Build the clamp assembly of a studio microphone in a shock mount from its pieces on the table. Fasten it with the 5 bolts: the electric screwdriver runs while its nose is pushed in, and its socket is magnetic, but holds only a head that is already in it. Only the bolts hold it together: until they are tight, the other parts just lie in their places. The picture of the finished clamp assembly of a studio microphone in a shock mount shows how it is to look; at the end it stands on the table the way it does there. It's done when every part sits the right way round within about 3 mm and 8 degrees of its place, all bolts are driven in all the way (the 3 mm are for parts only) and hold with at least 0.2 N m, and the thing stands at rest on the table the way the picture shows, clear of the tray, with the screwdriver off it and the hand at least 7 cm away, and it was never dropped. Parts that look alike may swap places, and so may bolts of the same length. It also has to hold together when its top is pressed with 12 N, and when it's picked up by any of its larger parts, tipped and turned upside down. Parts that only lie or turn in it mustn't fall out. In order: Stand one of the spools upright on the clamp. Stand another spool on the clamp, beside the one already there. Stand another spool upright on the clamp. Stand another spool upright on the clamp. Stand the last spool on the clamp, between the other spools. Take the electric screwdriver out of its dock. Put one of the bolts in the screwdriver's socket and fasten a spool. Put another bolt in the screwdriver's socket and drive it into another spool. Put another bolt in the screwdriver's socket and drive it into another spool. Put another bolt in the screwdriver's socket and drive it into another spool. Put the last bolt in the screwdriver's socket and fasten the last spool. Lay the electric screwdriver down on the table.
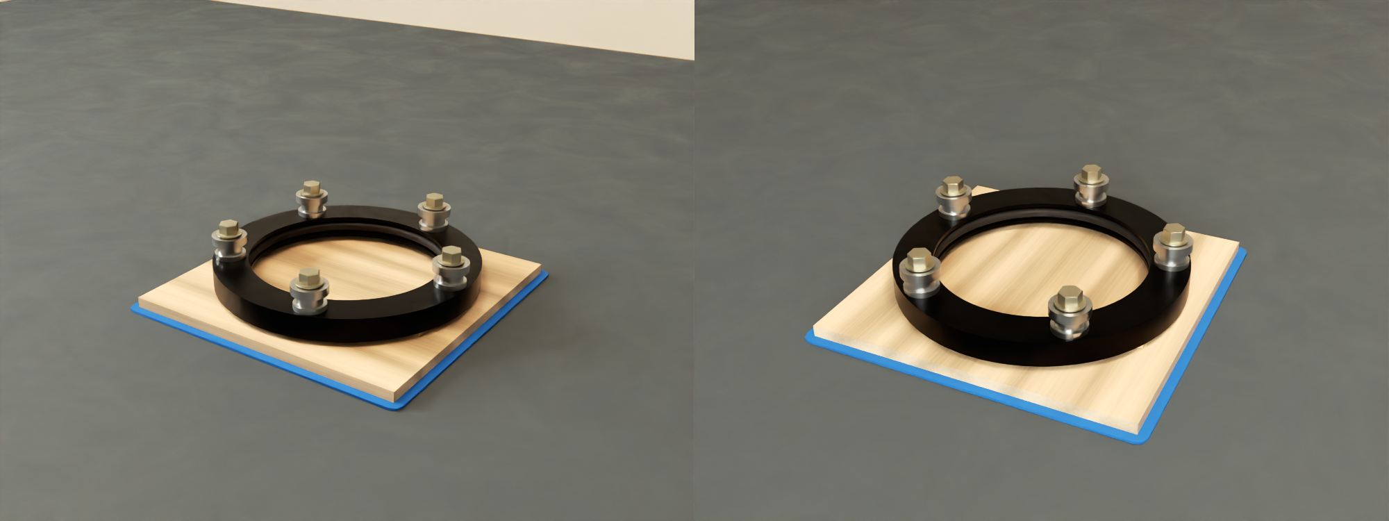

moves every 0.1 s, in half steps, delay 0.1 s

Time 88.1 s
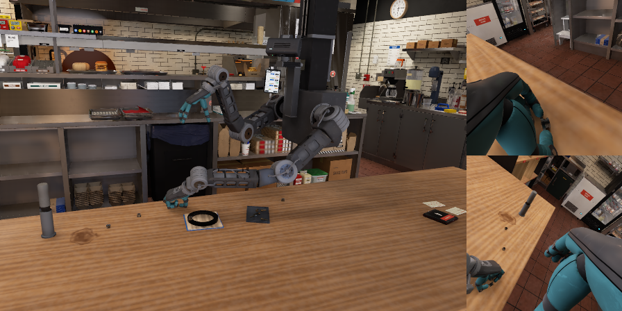C516 R460564616500600500408500461096t515488623i521606624m504606625r487607622e512586674 L442658594498593537600503497012t517472606i517434608m507456574r490460566e556611588

Lt501495498i501505498m500500497r500500497
L500502500t501496499i501504499m500500497r500500497
Lm500500497
L498502501t500497500i500503500m500500497r500500497
Lt500496499i500504499m500500497r500499497
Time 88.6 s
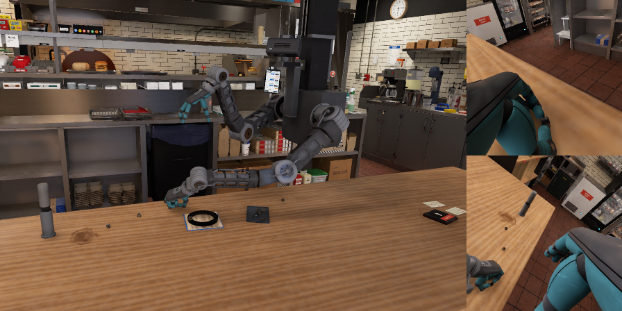C516 R460564616500600500408500461096t515488623i521606624m504606625r487607622e512586674 L442658594498593537600503497004t518466605i519439606m507456568r490459561e556611588

L500502500i500505499m500500497
Lt500496499m500500497r500499498
Lt500495499m500500497r500499498
Li501505498m500499498
Lr500499499
